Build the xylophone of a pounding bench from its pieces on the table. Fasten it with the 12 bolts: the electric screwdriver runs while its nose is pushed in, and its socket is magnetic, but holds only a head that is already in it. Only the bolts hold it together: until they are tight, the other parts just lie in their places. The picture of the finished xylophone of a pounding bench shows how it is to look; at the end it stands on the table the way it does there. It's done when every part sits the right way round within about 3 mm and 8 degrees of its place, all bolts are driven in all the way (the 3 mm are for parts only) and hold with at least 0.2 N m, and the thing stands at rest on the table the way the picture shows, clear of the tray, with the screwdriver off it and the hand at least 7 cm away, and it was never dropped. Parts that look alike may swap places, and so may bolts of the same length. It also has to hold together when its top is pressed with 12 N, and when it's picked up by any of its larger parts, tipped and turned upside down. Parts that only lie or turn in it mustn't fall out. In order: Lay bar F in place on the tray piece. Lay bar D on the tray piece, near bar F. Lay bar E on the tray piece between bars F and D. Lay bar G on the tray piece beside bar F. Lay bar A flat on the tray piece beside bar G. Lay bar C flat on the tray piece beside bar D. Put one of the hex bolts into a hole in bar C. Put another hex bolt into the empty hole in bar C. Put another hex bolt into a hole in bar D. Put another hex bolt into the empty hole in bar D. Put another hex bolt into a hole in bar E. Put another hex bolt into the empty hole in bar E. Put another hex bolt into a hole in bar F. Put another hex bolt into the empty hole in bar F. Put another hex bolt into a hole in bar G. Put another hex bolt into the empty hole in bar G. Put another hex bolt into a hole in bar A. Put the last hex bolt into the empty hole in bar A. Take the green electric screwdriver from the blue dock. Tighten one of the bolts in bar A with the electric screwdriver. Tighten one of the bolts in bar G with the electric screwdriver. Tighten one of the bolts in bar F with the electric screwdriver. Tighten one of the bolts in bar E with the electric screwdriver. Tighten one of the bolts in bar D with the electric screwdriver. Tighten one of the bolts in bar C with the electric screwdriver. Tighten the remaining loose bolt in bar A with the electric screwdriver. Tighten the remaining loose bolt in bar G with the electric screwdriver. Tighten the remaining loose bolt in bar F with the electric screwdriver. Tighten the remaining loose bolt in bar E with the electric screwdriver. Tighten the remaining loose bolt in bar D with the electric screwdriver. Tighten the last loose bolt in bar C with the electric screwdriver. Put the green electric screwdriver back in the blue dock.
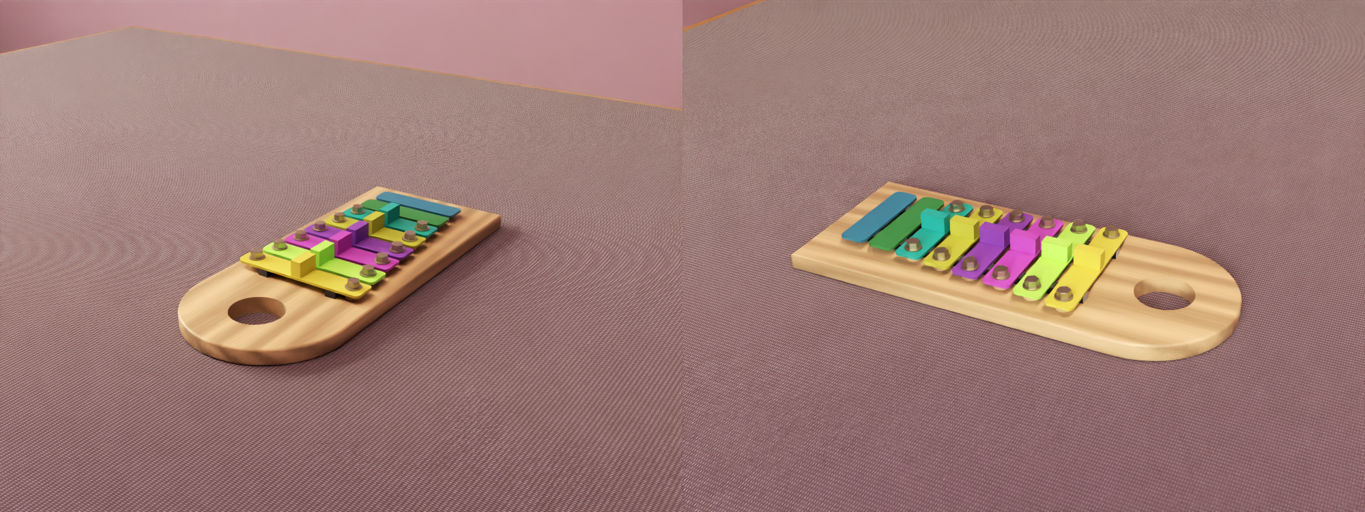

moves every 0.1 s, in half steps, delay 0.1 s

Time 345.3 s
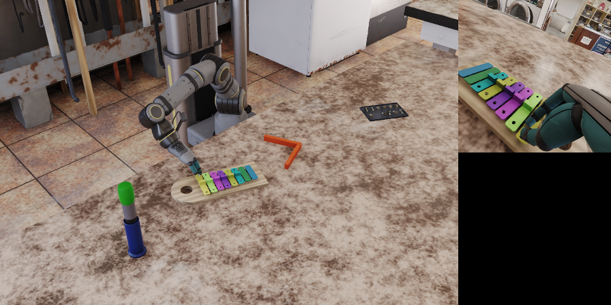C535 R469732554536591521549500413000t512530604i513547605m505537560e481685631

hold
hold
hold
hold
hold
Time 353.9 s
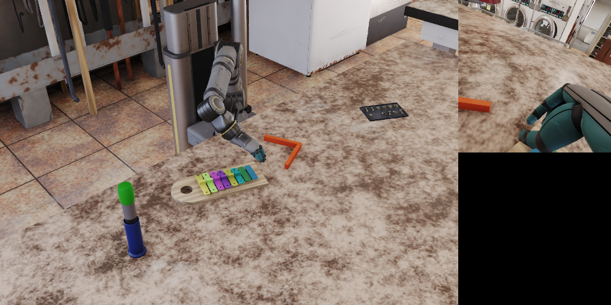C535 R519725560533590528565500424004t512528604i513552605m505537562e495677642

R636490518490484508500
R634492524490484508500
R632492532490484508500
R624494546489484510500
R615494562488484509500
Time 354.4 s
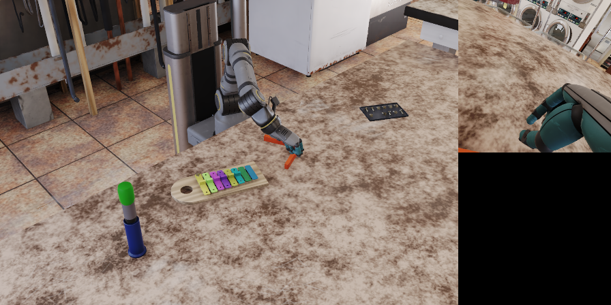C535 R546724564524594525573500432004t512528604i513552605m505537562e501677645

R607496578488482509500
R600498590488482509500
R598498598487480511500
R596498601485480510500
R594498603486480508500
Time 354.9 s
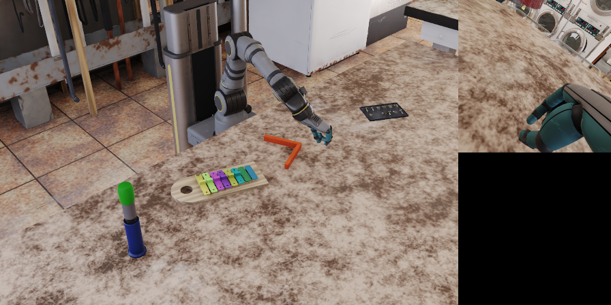C535 R570723581513597519582500442004t512528604i513552605m505537562e503674654

R594500603486480508500
R594500600486480508500
R596500601486480508500
R594500600486480508500
R596500601484480507500
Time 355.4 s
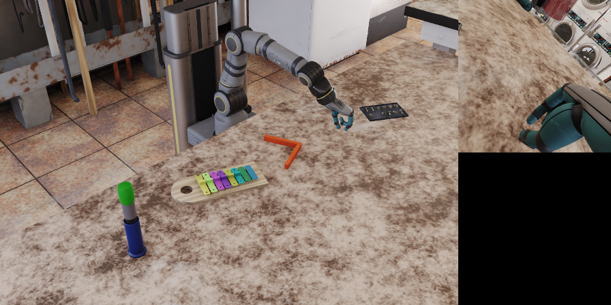C535 R587724599506599511588500453004t512528604i513552605m505537562e504673659

R594498603485482505500
R594498603485482505500
R592500599485480505500
R588502595483478506500
R583504587481474505500
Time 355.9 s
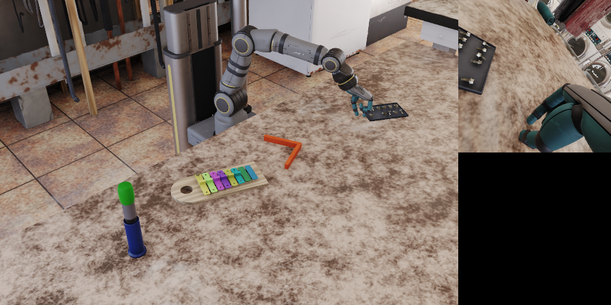C535 R606724620500600500594500465004t512528604i513552605m505537562e510674660

R579504582476472504500
R571508575474468505500
R566510570470466503500
R561512565468464502500
R558512563469462500500
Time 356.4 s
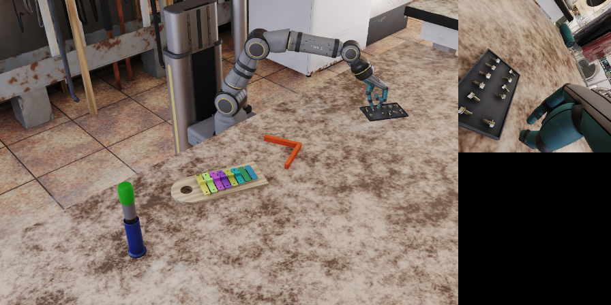C535 R622725636497599483599501485004t512528604i513552605m505537562e520678661

R554512558469464500500
R548510552473468498500
R538508541478474498500
R526506530485480498500
R516504516489488498500
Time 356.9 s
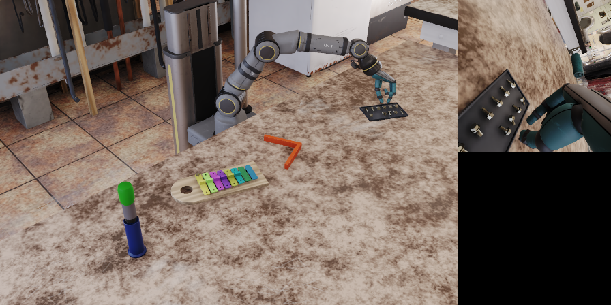C535 R634728648504593463599500510004t512528604i513552605m505537562e528681663

hold
hold
R500500500
hold
hold
hold
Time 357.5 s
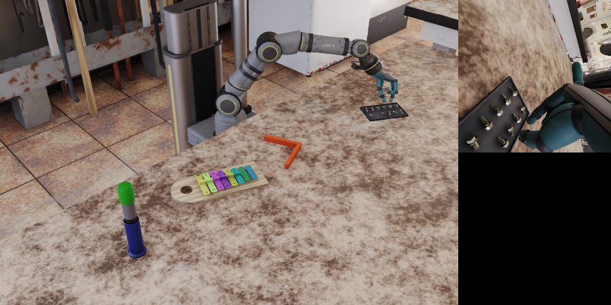C535 R635728649506591460599500514004t512528604i513552605m505537562e529682664

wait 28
R501504498495500501500
R501508498486498501500
R504518498474498501500
R505524499464498502500
R507528500460498501500
R508530498457498502500
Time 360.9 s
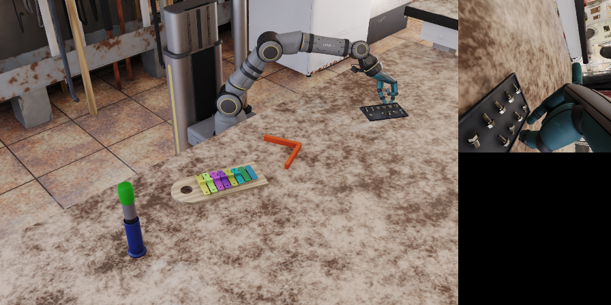C535 R636731649505584447599503515004t512528604i513552605m505537562e530682667

R507528497458498500500
R505528499462498501500
R505528499473498502500
R503526499483498501500
R501520498
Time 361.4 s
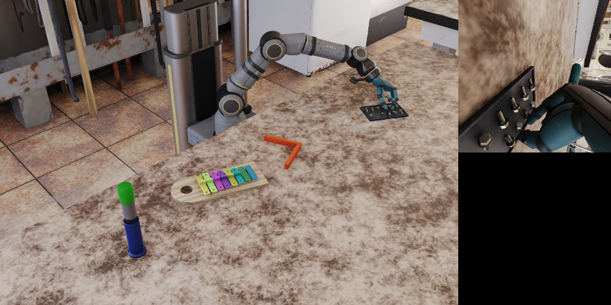C535 R637736648505568427599508514004t512528604i513552605m505537562e533685672

R498514499
hold
hold
hold
hold
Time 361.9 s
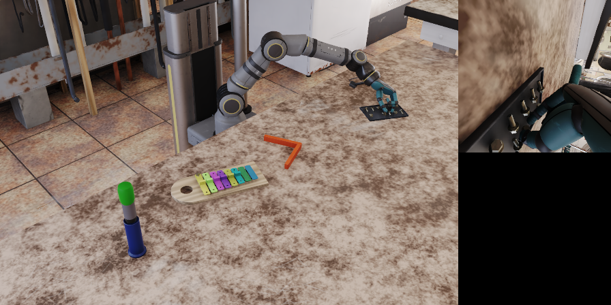C535 R637739648505566425599509515004t512528604i513552605m505537562e533685673

hold
hold
hold
hold
hold
hold
Ri499500500
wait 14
Ri500500499
hold
hold
hold
hold
Ri500500501
hold
R499500497502500497500
R497498498503500488500
R497498498503500483500
R497498498504500486500
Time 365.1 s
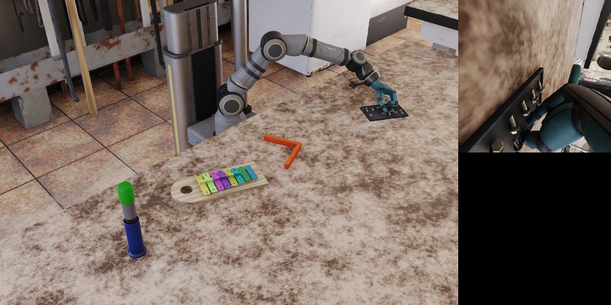C535 R637739648507567426599507515004t512527604i513551605m505537562e533684673

R498498496
R498498492
R502498489
hold
R503500495500504500500
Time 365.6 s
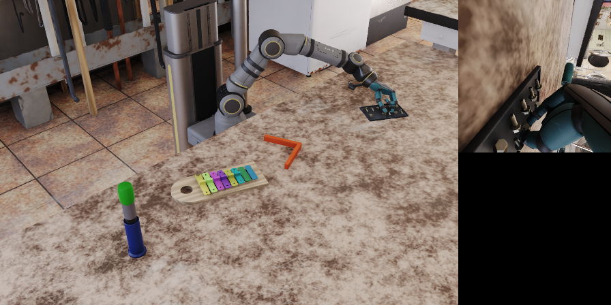C535 R637739647511567427599500515004t512527604i513552606m505537562e531683673

R507498497500514500500
R507498500500520500500
hold
hold
hold
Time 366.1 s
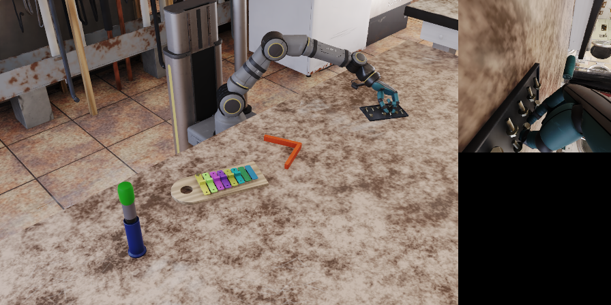C535 R638739647504567426600501506004t512527604i513552606m505537562e534686674

R498500499
hold
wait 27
R499498497499502497500
R498498496499502486500
R497500498500502472500
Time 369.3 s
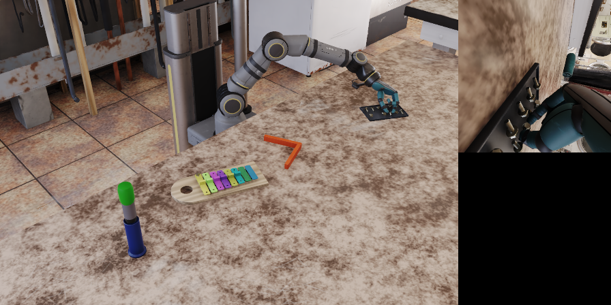C535 R638739647505567426600498505004t512527604i513552606m505537562e534685675

R497500498502500473500
hold
R498500499502500492500
hold
Rt501499501
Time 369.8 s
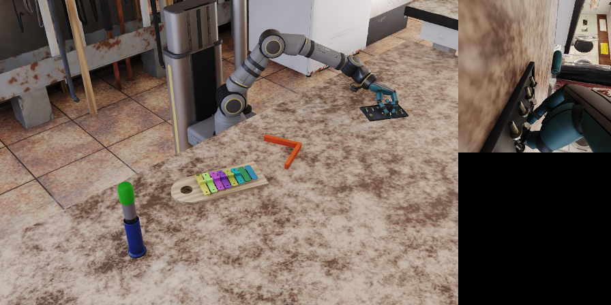C535 R638739647512567426599486504004t512528604i513552606m505537562e532684676

Rt501500501i500498500
Rt501504501i501494500
Rt501505500
Rt501506500i500495500
Rt501503499i500497499
Rm500499499
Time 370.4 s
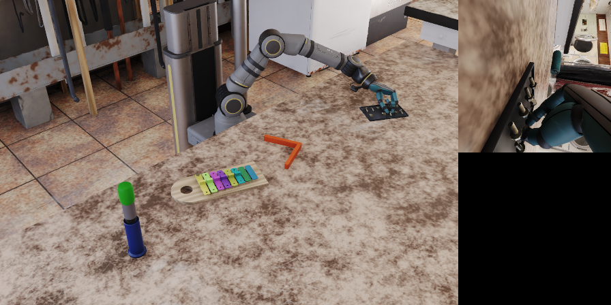C535 R638739647513567426599486504000t512530605i513548606m505537562e532684676

hold
Rm500500499
hold
Rm500500499
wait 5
Rt502502499
hold
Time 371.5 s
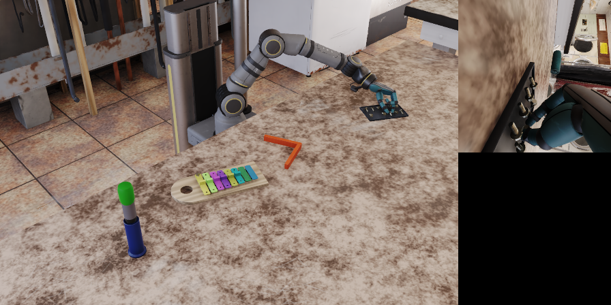C535 R638739647513567426599486504000t511530605i513548606m505536560e532684676

hold
Ri500498499
R501496498
R499494497506498501500t501502500
R500490496516496508500
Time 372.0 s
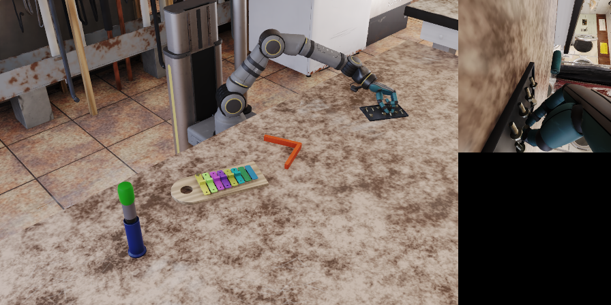C535 R638739647513567426599486504000t512530604i513548605m505536560e532684676

R499488495528496512500
R501486491536496514500
R501486491541496517500
R502486492544496517500
R502488492545496515500
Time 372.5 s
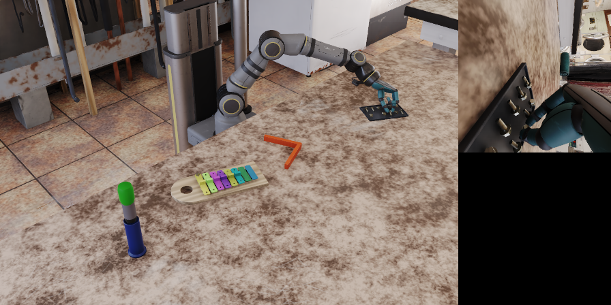C535 R638737646508579440600493505000t512529605i513548605m505536560e531683671

R500488493548496510500
R500490493548496505500
R500492493549498504500
R500494493549500504500t500502499
R499494490547500503500
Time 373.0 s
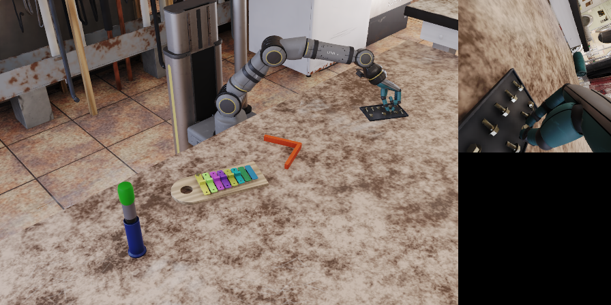C535 R638736646503595468600499506000t512529605i513548605m505536560e533685661

R499494490547500503500
R499494490544500501500
R500498493535500500500
R499502495523500500500
R499506495
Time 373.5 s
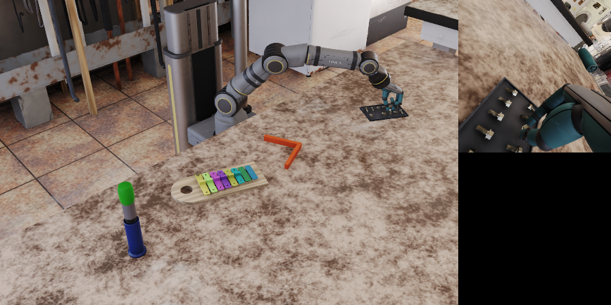C535 R638735646502600501600498505000t512529604i513548605m505536560e534689652

R499506495
hold
hold
R499502497
hold
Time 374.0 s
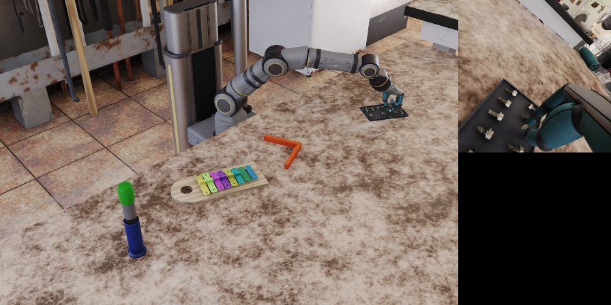C535 R638736645501600504600498505000t512530604i513548605m505536560e534689651

hold
hold
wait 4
R499504497
hold
hold
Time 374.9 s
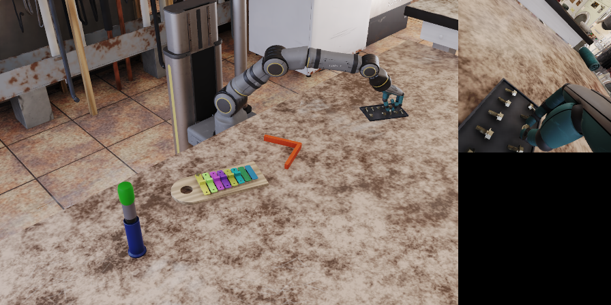C535 R638736645502600504600498505000t512530604i513548605m505536560e534689651

R499504497
hold
hold
hold
hold
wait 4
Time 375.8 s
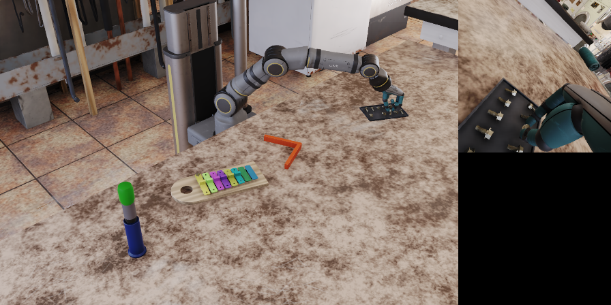C535 R638736645502600504600498505000t512529604i513547605m505536560e534689651

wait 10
R499502497
R498498499
R497490498
R495482497
R489470491500502500500
R480460486500506500500
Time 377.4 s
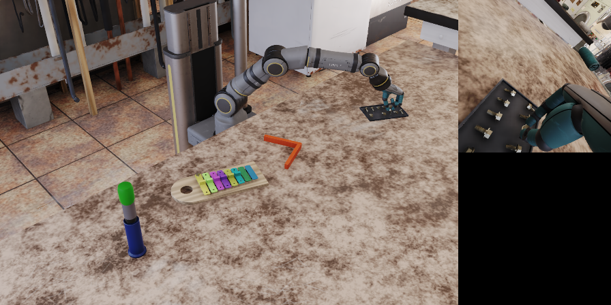C535 R638734645501600504600499505000t512529604i513547605m505536560e534689651

R468456476500508500500
R456456469500512500500
R443460459500514500500
R434468454500518500500
R429478451500520500500
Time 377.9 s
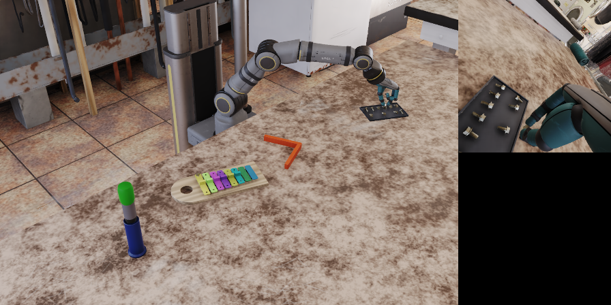C535 R630726640502600504600498498000t512529604i513547605m505536560e528684652

R426486449500520500500
R424492448500520500500
R425496446502520501500
R425498446501520503500
R423498445501522503500
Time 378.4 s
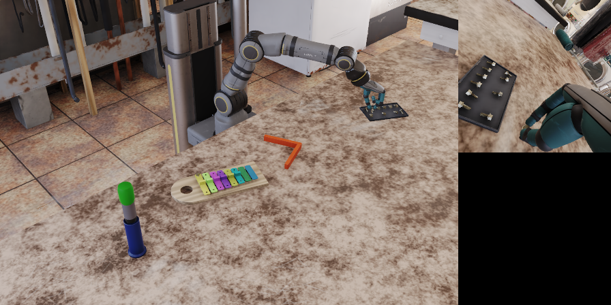C535 R614724628503600504598498483000t512529604i513547605m505536560e513676656

R422498447499522502500
R421500446500522500500
R421500446500520500500
R422500447500520500500
R422500447499520502500
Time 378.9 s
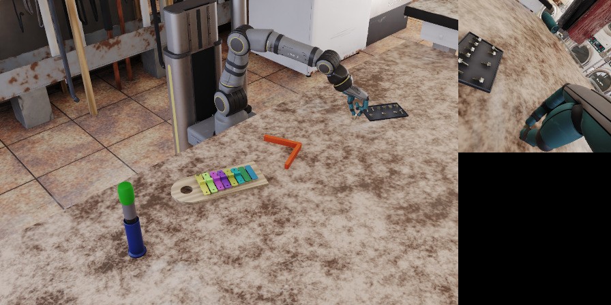C535 R600724618503600504595498469000t512529604i513547605m505536560e505673660

R422500447501522503500
R421500446501522503500
R422498447500522500500
R422498447500520500500
R422498447500520500500
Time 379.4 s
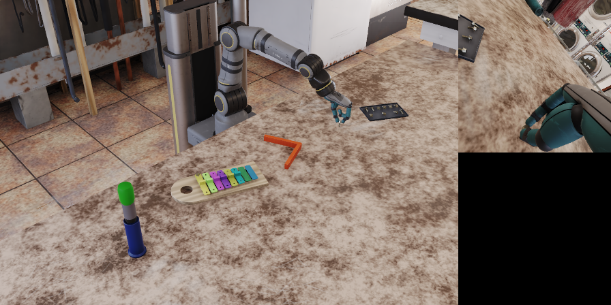C535 R584724608504600503589498455000t512529604i513547605m505536560e499671666

R421500446500520500500
R421500446500522500500
R422500444500522500500
R422500444501522503500
R423500445501522503500
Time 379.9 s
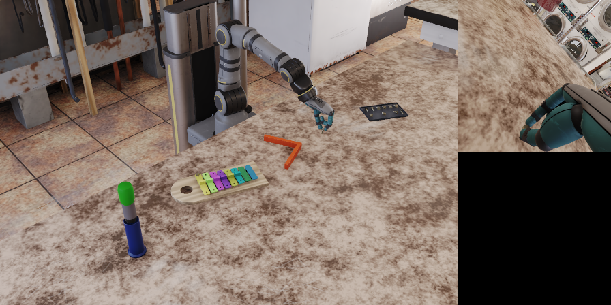C535 R568724597504600503582498443000t512529604i513547605m505536560e495671669

R422500447499522502500
R422500447500520500500
R422500447500520500500
R421500446500520500500
R421500446500522500500
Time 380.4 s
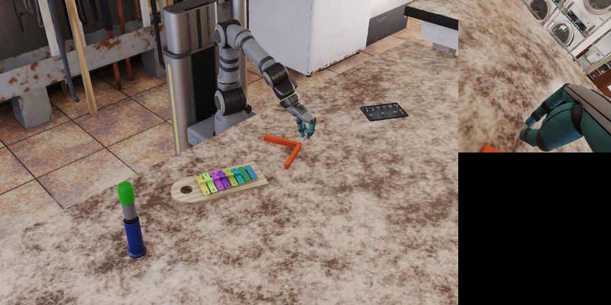C535 R551724585504600502572498430000t512529604i513547605m505536560e494671670

R422500447500522500500
R422500447500522500500
R424500448499522502500
R424500448499520502500
R423500445499520502500
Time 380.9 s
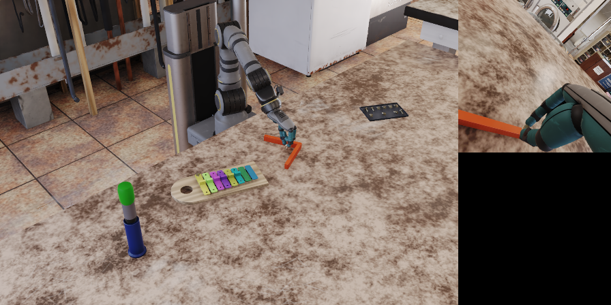C535 R537724575505600501561498421000t512529604i513547605m505536560e493671668

R422500447500522500500
R423500445500522500500
R422500447500522500500
R424498448500520500500
R422498447500522500500
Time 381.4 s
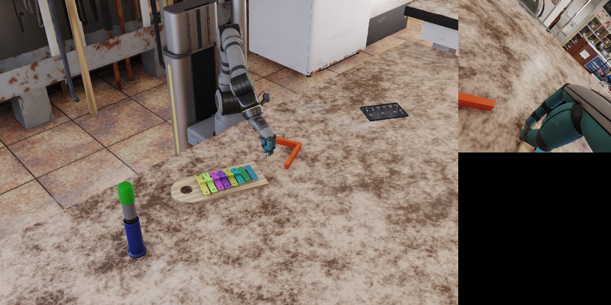C535 R519724563505600501548498412000t512529604i513547605m505536560e494672662

R422500447500522500500
R422500447499522502500
R422500447499520502500
R422500447499520502500
R422502447500522500500
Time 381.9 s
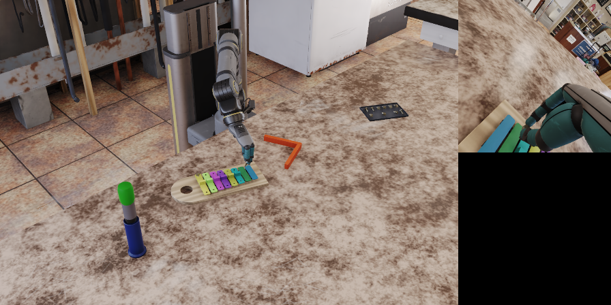C535 R505724554505600500536499407000t512529604i513547605m505536560e494673656

R422502447500522500500
R424504448500522500500
R426506449500520500500
R428512450499520502500
R433516453499518502500
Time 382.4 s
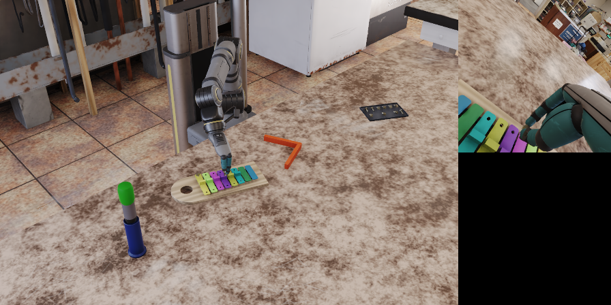C535 R488725542505600500520499402000t512529604i513547605m505536560e493677644

R441518458499516502500
R452518464500514500500
R463516473498510499500
R475512483498508499500
R485508491
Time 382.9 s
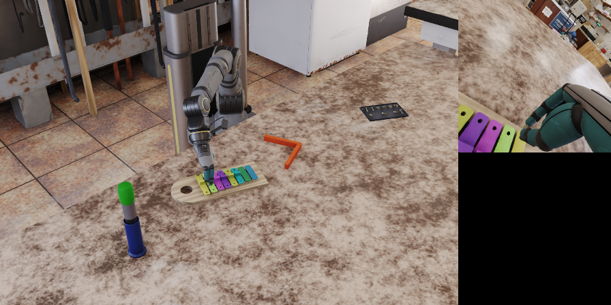C535 R478728535505600499511499401000t512529604i513547605m505536560e491680637

hold
hold
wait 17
R501502498
R501504498502500501500
R501508498
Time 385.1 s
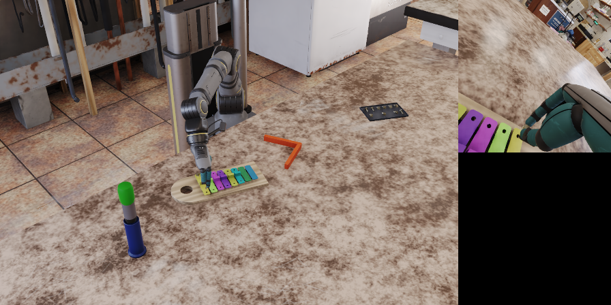C535 R478729535505600499510498401000t512529604i513547605m505536560e491680636

R503512499
R501512498502500501500
R501512498
R501510498
R500508500
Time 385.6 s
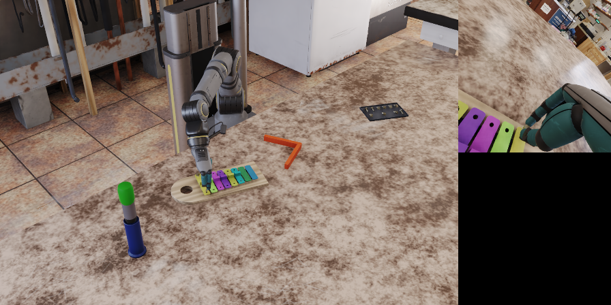C535 R478731534504600500510499400000t512529604i513547605m505536560e491681635

R502506501
hold
R503502499
R503500499
R503500499502502497500
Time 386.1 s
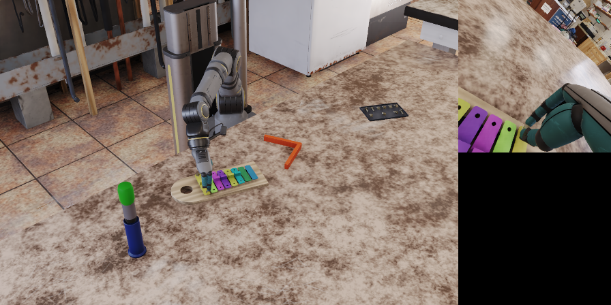C535 R478732534504600500510500400000t512529604i513547605m505536560e492681636

R500500500502502492500
R497502501501500482500
R493502500503500472500
R489500498504500463500
R488500497504500458500
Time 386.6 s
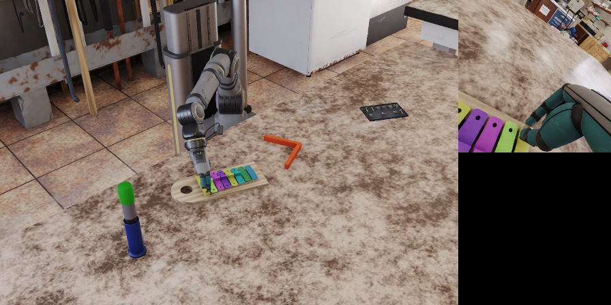C535 R478732535515599501509500400000t512530604i513547605m505536560e490682635

R487500499502500457500
R487500499502500457500
R487502499503500460500
R488504497503500464500
R492502498502500473500
